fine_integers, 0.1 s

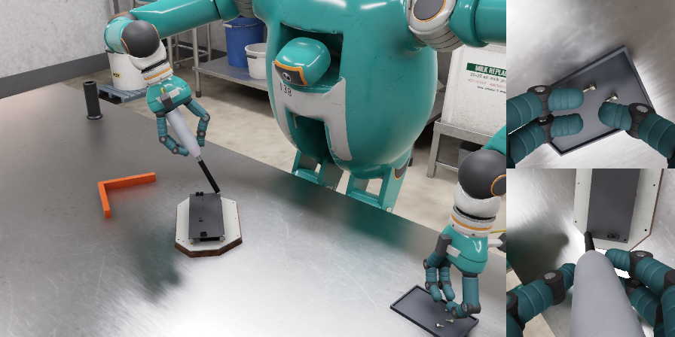R 378 -113 143, -17 36 -92, 78 -51 -35, 18, tips 0 -17 143, 12 19 145, -12 17 145. L 354 448 21, 9 -4 -100, 64 77 3, 10, tips 0 15 130, 12 -13 131, -12 -13 131. Base. Camera 1029 642 608, -66 -59 -47, -66 75 -1
37845,-11254,14314,-24291,-12523,-154,1806,0,-1721,14304,1152,1941,14539,-1151,1651,14496,35380,44797,2073,10313,28676,-70,1046,0,1453,12970,1152,-1315,13075,-1151,-1291,13092,0,0,0

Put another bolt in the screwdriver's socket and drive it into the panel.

37610,-10852,15495,-24681,-12736,-188,352,0,863,12923,1152,-664,13435,-1152,-325,13638,35367,44799,2064,10314,28677,-71,1034,0,1469,12975,1151,-1326,13068,-1151,-1301,13085,2,1,-1
